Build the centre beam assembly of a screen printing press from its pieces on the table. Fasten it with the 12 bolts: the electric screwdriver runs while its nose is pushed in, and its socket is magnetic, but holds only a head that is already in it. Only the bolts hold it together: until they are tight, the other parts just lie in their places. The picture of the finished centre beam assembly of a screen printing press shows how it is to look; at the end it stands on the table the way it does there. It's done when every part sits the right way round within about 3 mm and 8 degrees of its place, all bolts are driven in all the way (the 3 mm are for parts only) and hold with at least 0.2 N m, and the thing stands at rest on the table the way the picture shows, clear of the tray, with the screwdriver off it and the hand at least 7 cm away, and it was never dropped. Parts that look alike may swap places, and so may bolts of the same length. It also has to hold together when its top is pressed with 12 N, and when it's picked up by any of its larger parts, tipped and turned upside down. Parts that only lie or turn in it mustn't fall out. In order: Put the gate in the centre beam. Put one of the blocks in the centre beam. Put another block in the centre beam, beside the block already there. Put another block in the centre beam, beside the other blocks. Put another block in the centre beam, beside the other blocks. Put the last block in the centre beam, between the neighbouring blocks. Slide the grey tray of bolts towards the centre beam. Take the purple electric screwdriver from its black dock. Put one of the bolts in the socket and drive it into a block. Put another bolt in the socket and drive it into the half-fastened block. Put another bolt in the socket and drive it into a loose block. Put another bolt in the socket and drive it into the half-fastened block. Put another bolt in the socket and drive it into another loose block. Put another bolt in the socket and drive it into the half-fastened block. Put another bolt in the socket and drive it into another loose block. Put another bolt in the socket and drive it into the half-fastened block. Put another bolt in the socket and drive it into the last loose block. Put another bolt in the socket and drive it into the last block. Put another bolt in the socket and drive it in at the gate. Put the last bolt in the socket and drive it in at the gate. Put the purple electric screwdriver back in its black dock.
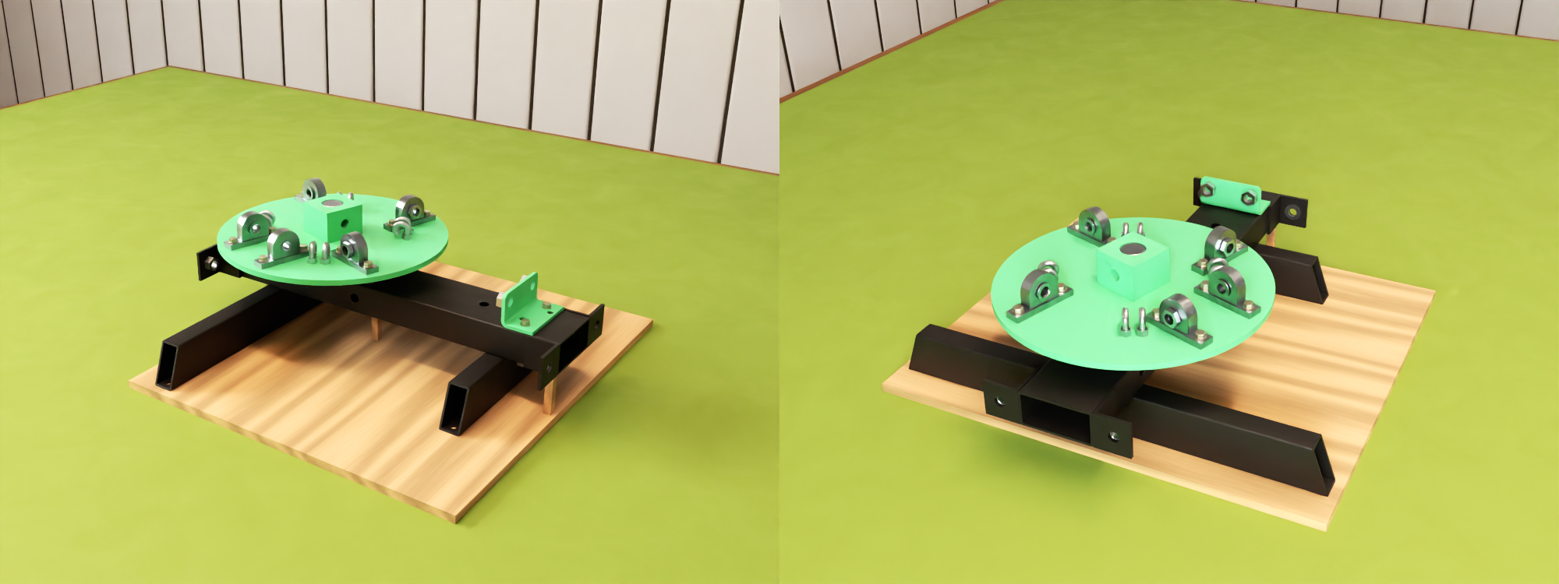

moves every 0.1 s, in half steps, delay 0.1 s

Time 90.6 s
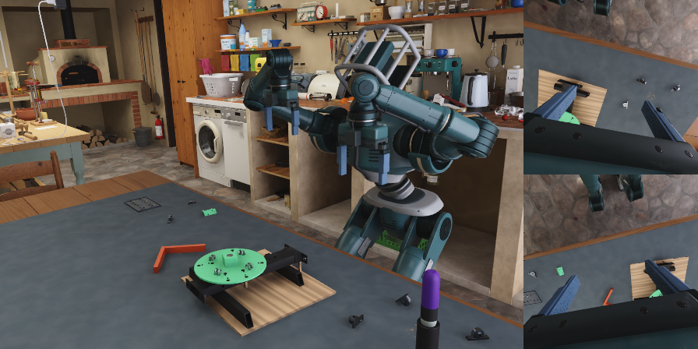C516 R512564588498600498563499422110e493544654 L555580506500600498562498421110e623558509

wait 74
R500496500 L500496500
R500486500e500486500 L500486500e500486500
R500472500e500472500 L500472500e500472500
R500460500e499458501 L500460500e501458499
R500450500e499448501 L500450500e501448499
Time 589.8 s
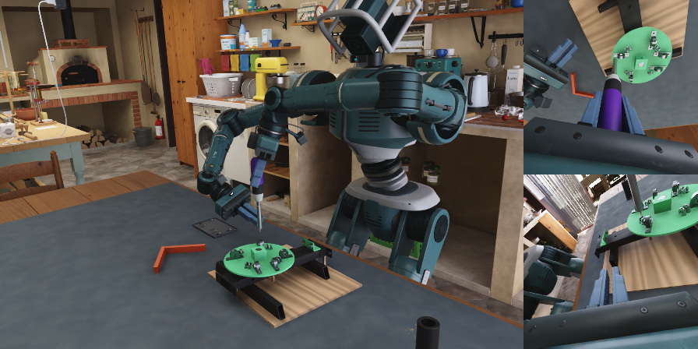C516 R489622549571547448431531434007e469563644 L488584516465594498502498400029e564525468

R450506563558532507500 L456514444
R449506565558534507500 L469518460
R450508563556536507500 L480520474
R449506562553540510500 L491516486
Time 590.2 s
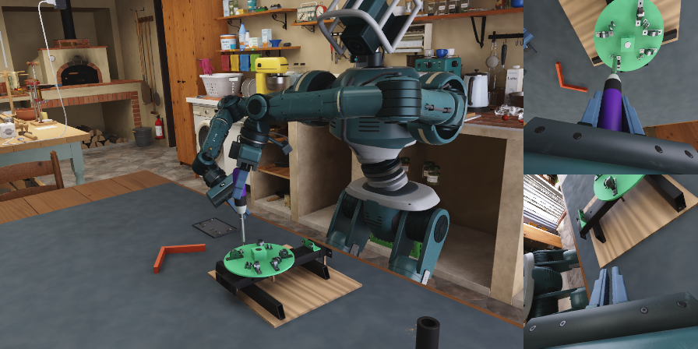C516 R479623563558570459418549469007e470552651 L478586503465594498502498400029e563529468

R449506565550542513500 L497512494
R449508562546544515500
R447510560545546516500
R450516557543550518500
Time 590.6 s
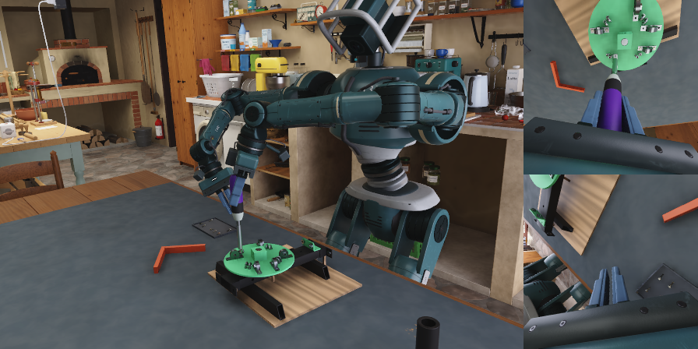C516 R469624577540587473411545513007e473547657 L477589501465594497502498400029e563530468

R450522557541552521500
R454530556536550522500
R456536552532550524500
R462542544525544523500
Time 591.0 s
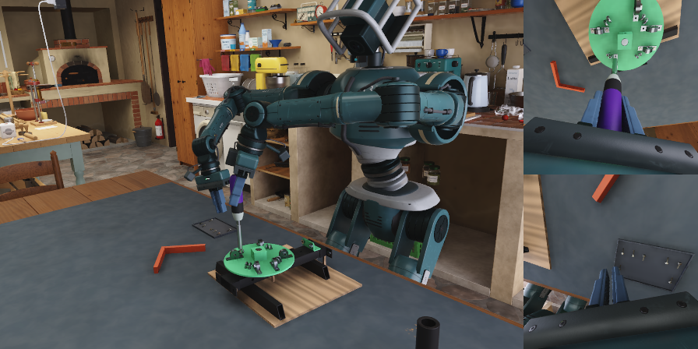C516 R459628589520597489419522554007e475546660 L477589501465594497502498400029e563530468

R469546537519538520500
R479546526513526515500
R487540515509516508500
R495532506504506504500
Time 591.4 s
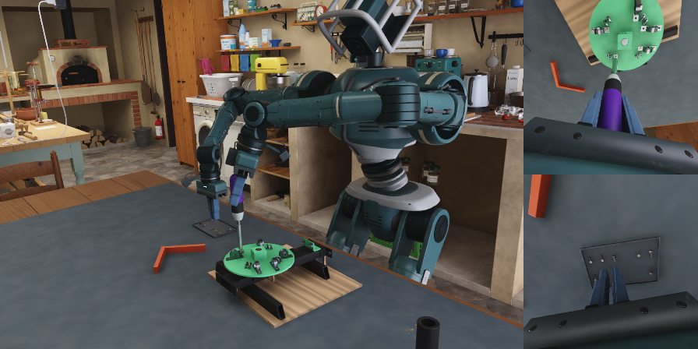C516 R453637597504600501435502576007e474547659 L477589501465594497502498400029e563530468

R499522501
R499512501e495496493
hold
hold
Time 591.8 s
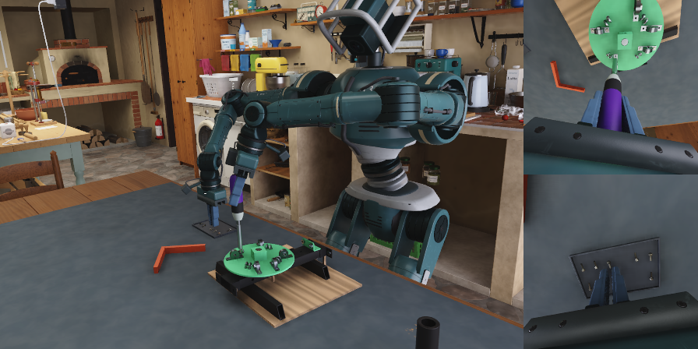C516 R452642598503600503437500578007e473548657 L477589501465594497502498400029e563530468

L501500501
hold
hold
hold
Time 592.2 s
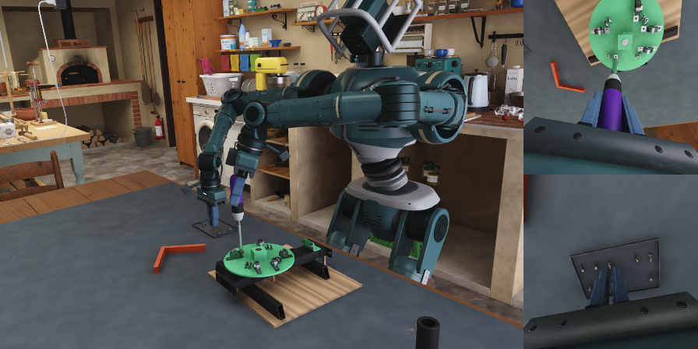C516 R452642598502600502437500578007e473548657 L477589501465594497502498400029e563530468

hold
hold
hold
hold
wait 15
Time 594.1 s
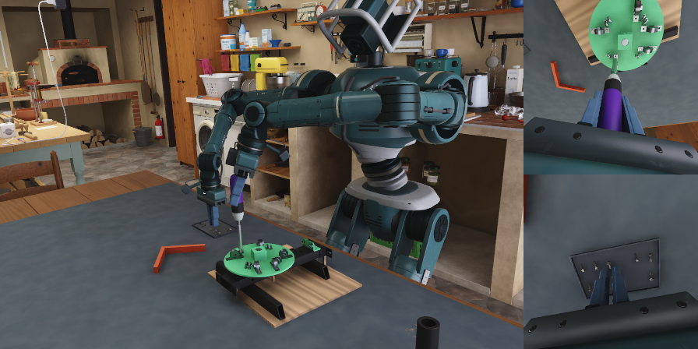C516 R452642598502600502437500578007e473548657 L477589501465594497502498400029e563530468

hold
hold
hold
hold
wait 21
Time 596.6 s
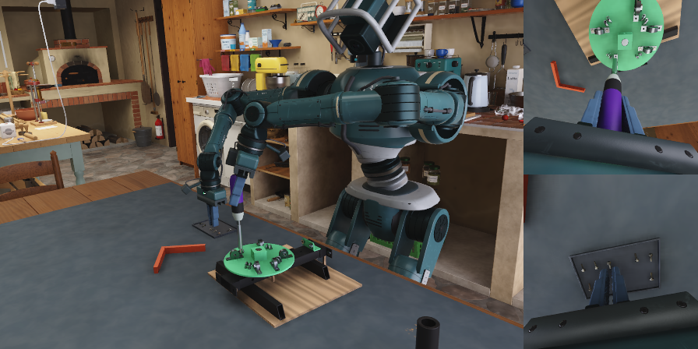C516 R452642598502600502437500578007e473548657 L477589501465594497502498400029e563530468

hold
hold
hold
hold
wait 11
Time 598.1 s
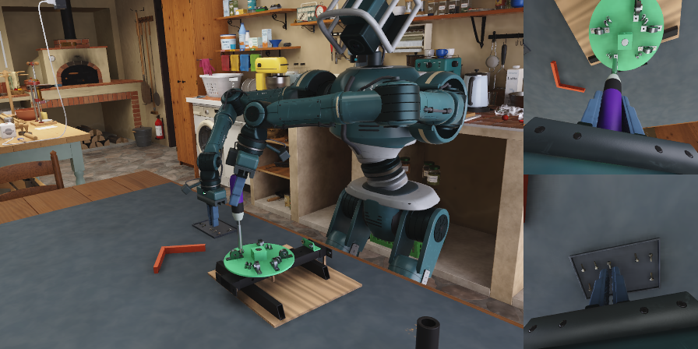C516 R452642598502600502437500578007e473548657 L477589501465594497502498400029e563530468

hold
hold
hold
hold
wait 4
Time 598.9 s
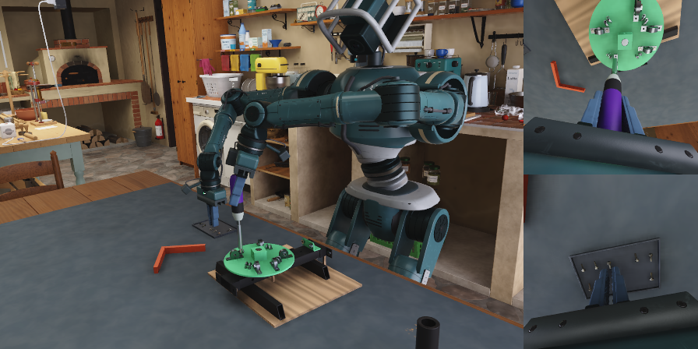C516 R452642598502600502437500578007e473548657 L477589501465594497502498400029e563530468

hold
hold
hold
hold
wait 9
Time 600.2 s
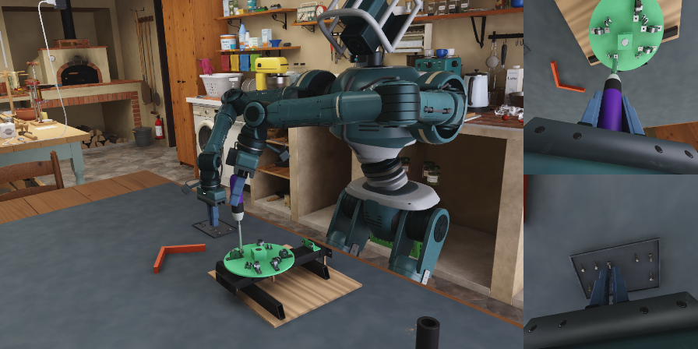C516 R452642598502600502437500578007e473548657 L477589501465594497502498400029e563530468

hold
hold
hold
hold
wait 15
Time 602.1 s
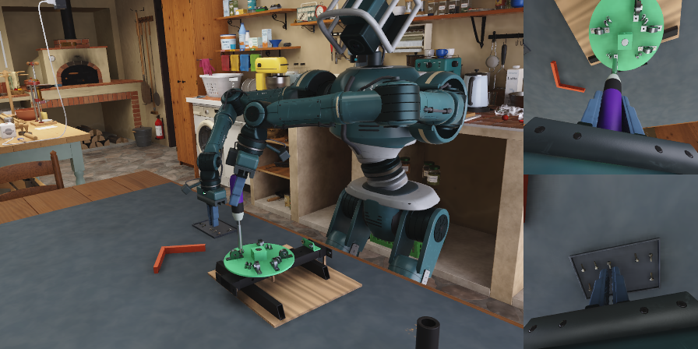C516 R452642598502600502437500578007e473548657 L477589501465594497502498400029e563530468

hold
hold
hold
hold
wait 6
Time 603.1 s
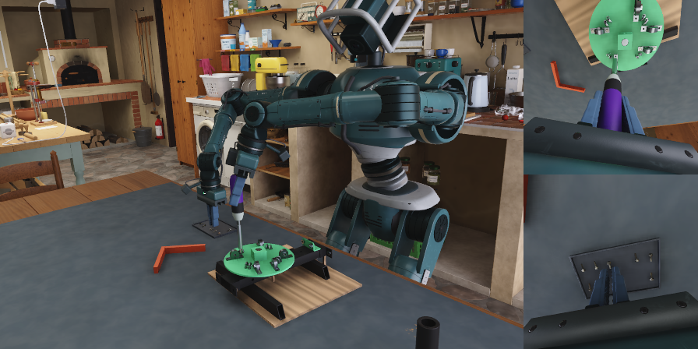C516 R452642598502600502437500578007e473548657 L477589501465594497502498400029e563530468

hold
hold
hold
hold
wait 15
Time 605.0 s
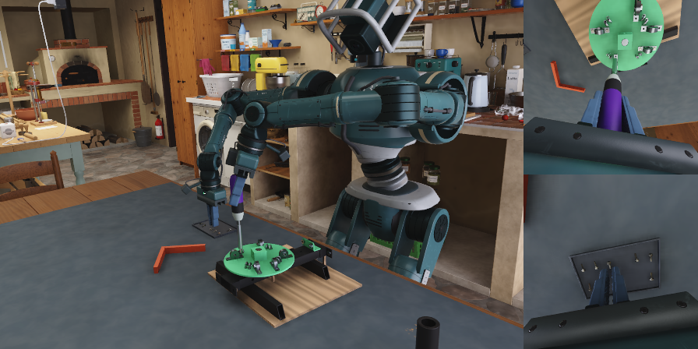C516 R452642598502600502437500578007e473548657 L477589501465594497502498400029e563530468

hold
R500502500
R501504501 L500502500
R501508501 L500506500
R501512501 L500508500
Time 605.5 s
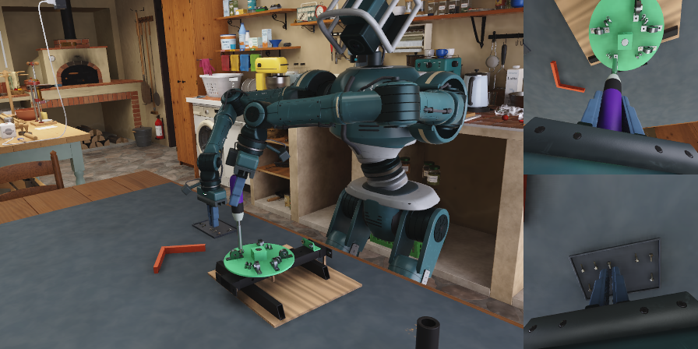C516 R452642598503600502437500578007e473548657 L477590501465594497502498400029e563530468

R500516500 L500508500
R499514501
R499510501 L503502500
R500506500 L503500500
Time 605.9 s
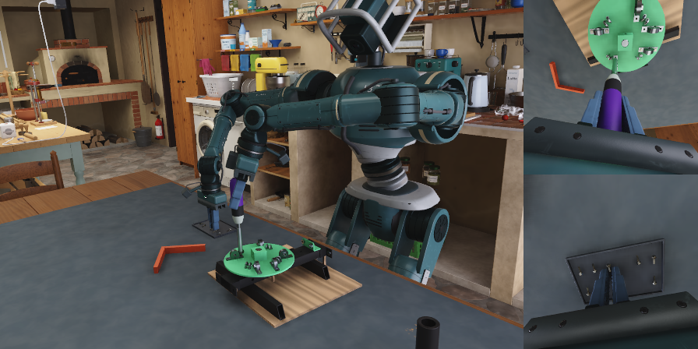C516 R452645599503600503437500578007e472549656 L477591501465594497502498400029e562531468

L500502500
hold
L500502500
hold
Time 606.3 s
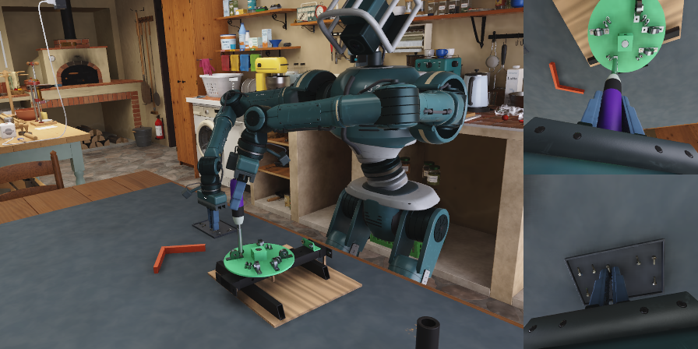C516 R452645599502600503437499578007e472549656 L477592501465594497502498400029e562531468

R500502500500500500493 L500502500
hold
hold
hold
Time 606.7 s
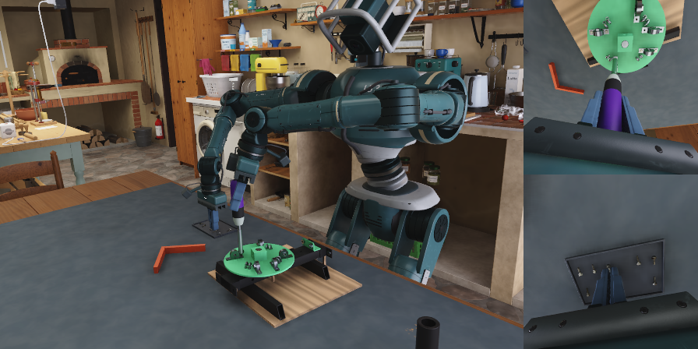C516 R452645598502600503437500578002e472549656 L477592501465594497502498400029e562532467

hold
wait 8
R500496500
R501486499 L500500500
R507468493496494496500 L500504500
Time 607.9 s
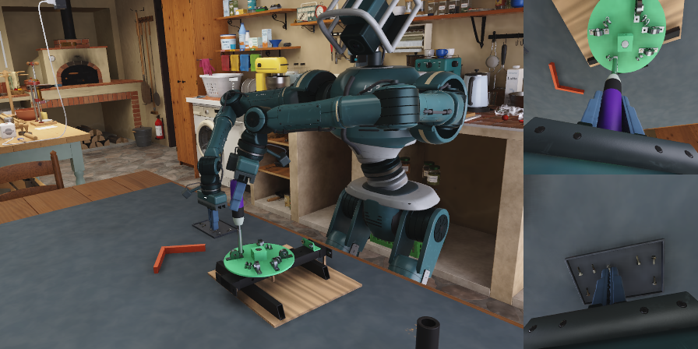C516 R452645598502600503437499578002e472549656 L477592501465594497502498400029e562532467

R513454482488486492500 L501508499
R524442468480474487500 L503510500
R533438457472462483500 L501510501
R542438449465456482500 L501514501
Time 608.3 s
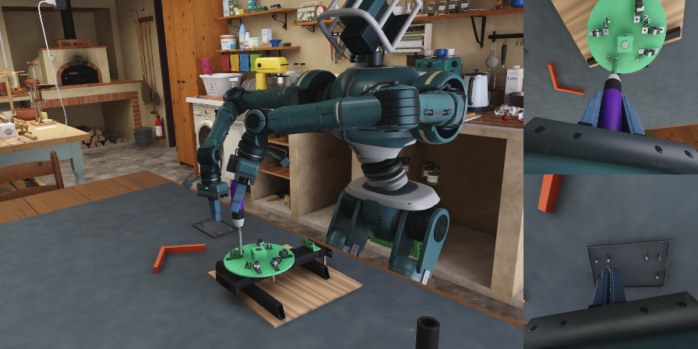C516 R455635594509599493428512568002e474547659 L477593501465594497502498400029e563532467

R546442447460454482500 L501516501
R551454441457454485500 L501518501
R552470434454456488500 L500518500
R558484428453458489500 L500518500
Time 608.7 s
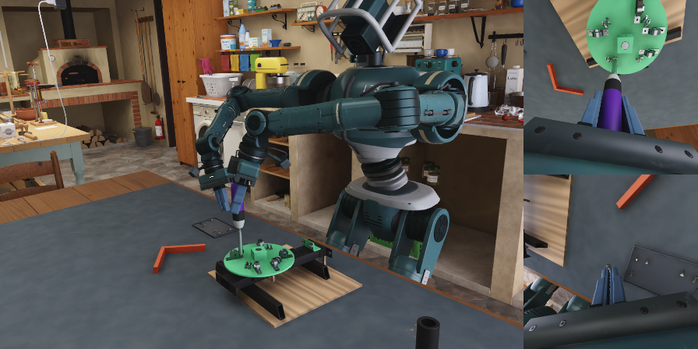C516 R465624582526592471413536534002e477546663 L477594501465593497502497400029e562533467

R562492426450458492500
R565496426449462497500
R563496425448464498500e483520471
R563494425446466500500
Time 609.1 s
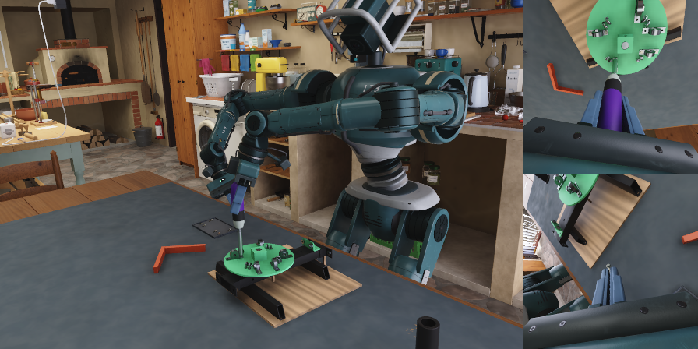C516 R477623566542576450411544493002e475549660 L477594501465594497502497400029e562533467

R562494429443468503500
R561494431442472504500
R561496431441474505500
R559504432439478507500
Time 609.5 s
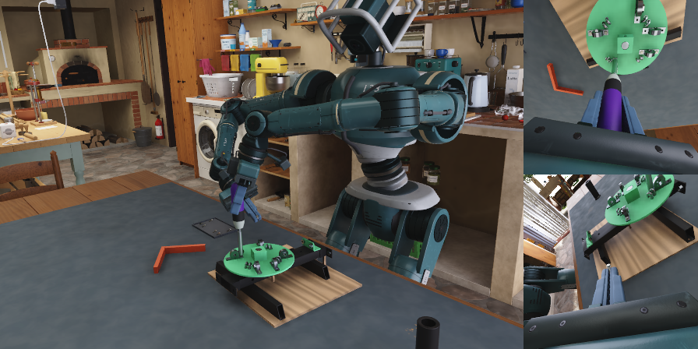C516 R490622550554553434416532457002e472556653 L477594501465594497502497400029e562533467

R555514434441482508500
R546516444449488508500
R536512457458490508500e514564470 L500514500
R522508476472494504500
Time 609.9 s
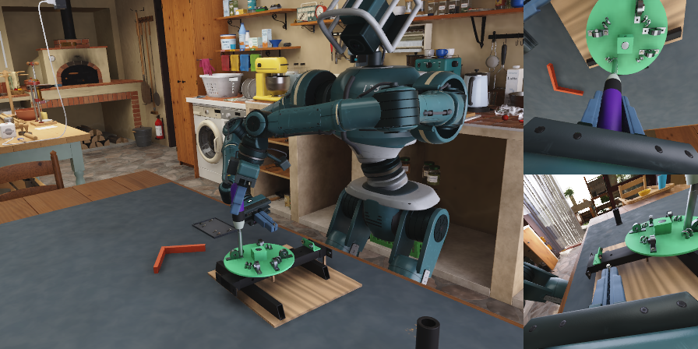C516 R501624537560529425421508440002e473573645 L477595501465594497502498400029e562533467

R511504488486498503500
hold
hold
hold
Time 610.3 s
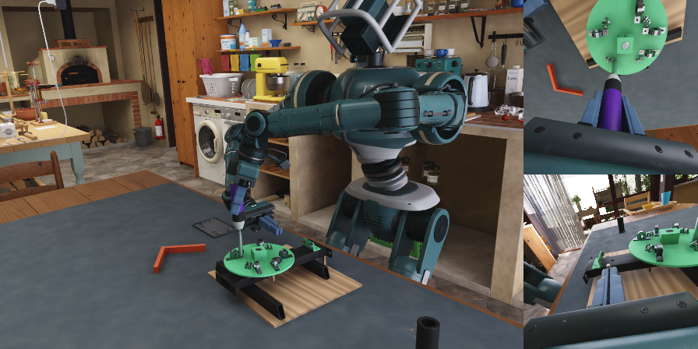C516 R503624534560523424422500438002e475578643 L477595501465594497502498400029e562533467

hold
hold
hold
hold
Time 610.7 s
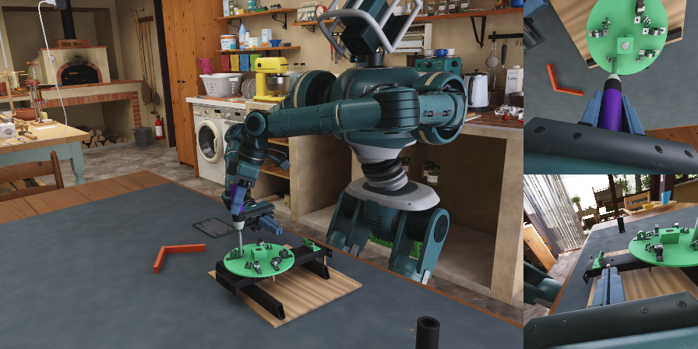C516 R503624534561523424422500438002e475578643 L477595501465594497502498400029e562533467

hold
hold
hold
hold
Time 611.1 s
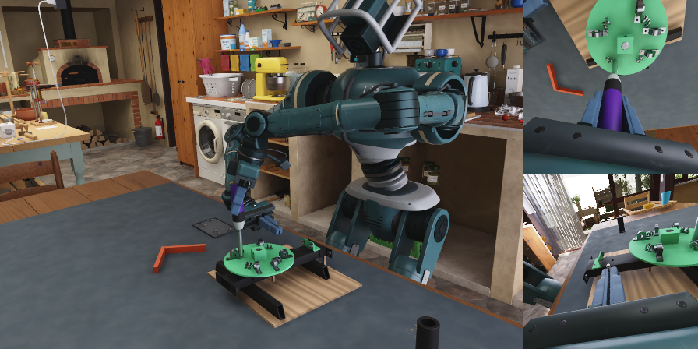C516 R503624534561523424422500438002e475578643 L477595501465594497502498400029e562533467

hold
hold
hold
hold
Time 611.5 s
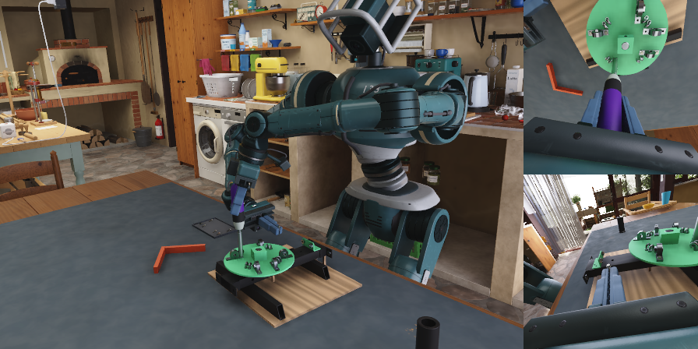C516 R503624534561523424422500438002e475578643 L477595501465594497503498400029e562533467

hold
L500510500
L500506500
L500500500
L500492500
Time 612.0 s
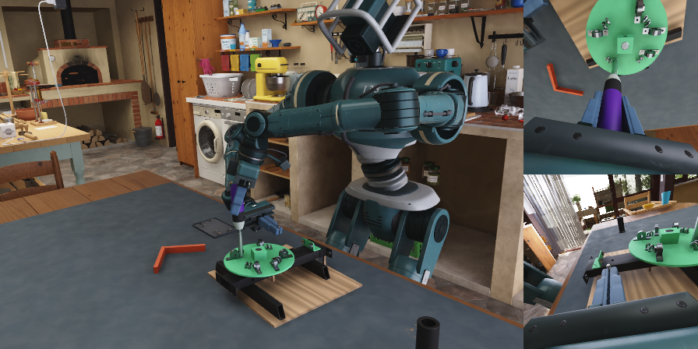C516 R503624534561523424422500438002e475578643 L477595501465594497502498400029e562533467

L500482500
L500470500
L501468501
L500478500
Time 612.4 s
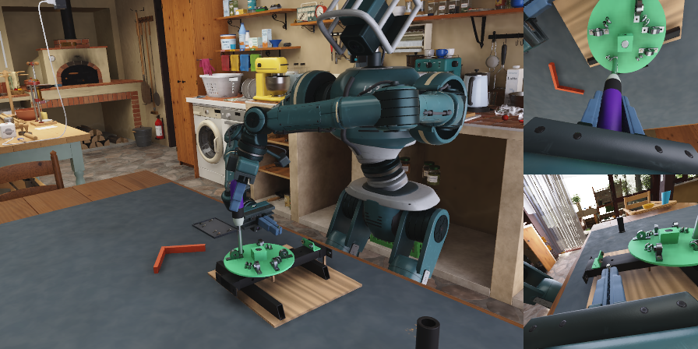C516 R503624534561523424422500438002e475578643 L477591501465594497502498400029e563532467

L500488500
hold
hold
hold
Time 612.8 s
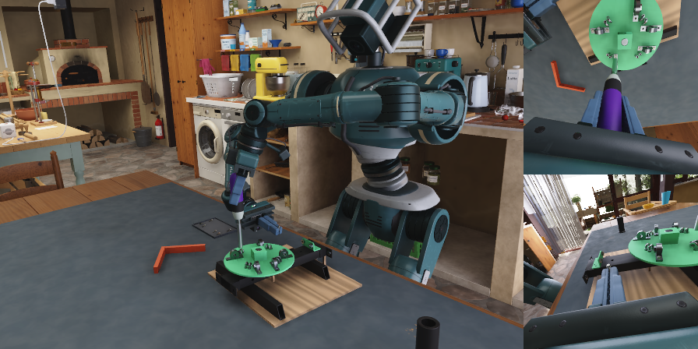C516 R503624534561523424422500438002e475578643 L477588501465594497502498400029e563530468

L500500500
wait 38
L501492501
L503484503500498500500
L510476512500492500500
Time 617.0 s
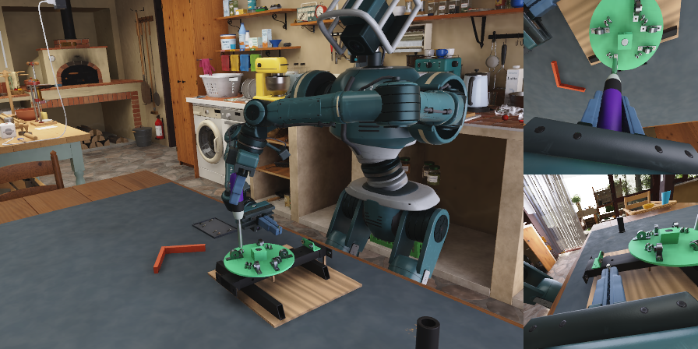C516 R503625534561523424422500438002e475578643 L477588501465594497502498400029e563530468

L521472527500486500500
L536472547500478500500
L548476563500470500500
L559484575500464497500e490460523
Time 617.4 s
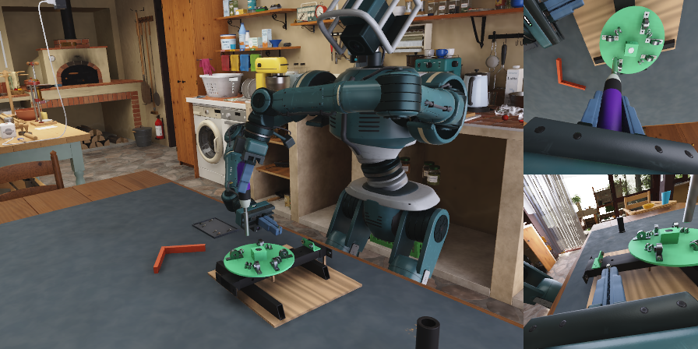C516 R503624534561523424422500438002e475578643 L483583508466594493515498401029e563526468

L566490582500458497500
L565498583500458500500
L559504578500462500500
L548512563500468500500
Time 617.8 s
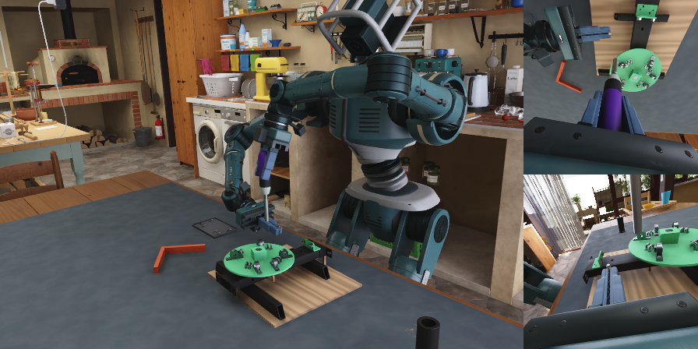C516 R503624534561523424422500438002e475578643 L496581525469594483542498409029e560518474

L536516547500476500500
L524516527500484500500
L512514514500492500500
L504508504
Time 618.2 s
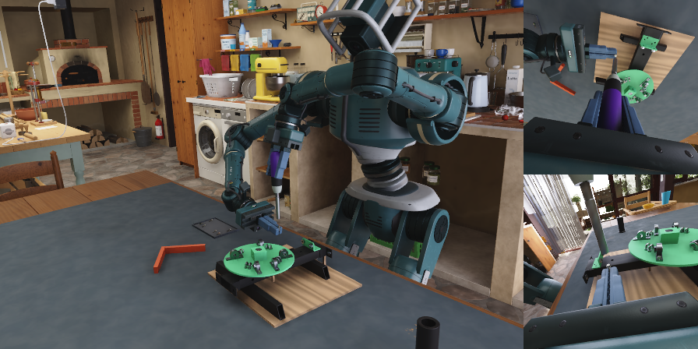C516 R503624534561523424422500438002e475578643 L503584533472594478556497417029e555516481

hold
hold
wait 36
L500500500
L499506499
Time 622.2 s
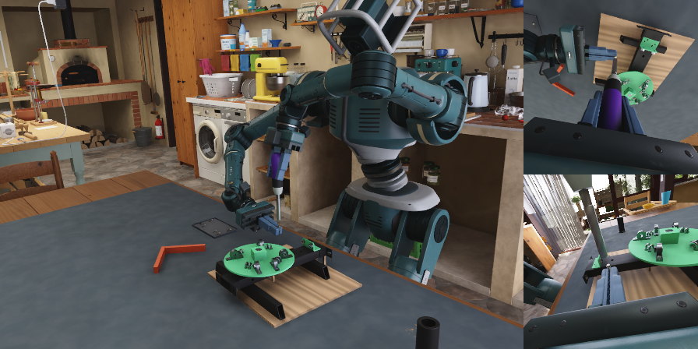C516 R503624534561523424422500438002e475578643 L503585533472594478556498417029e554517481

L499512499
L499516499
L499516499
L500510497
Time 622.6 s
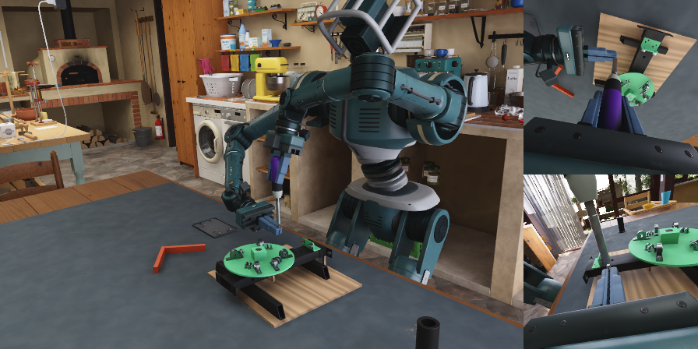C516 R503624534561523424422500438002e475578643 L503588533472594478556498417029e554518481

L500504497
hold
L499502499
hold
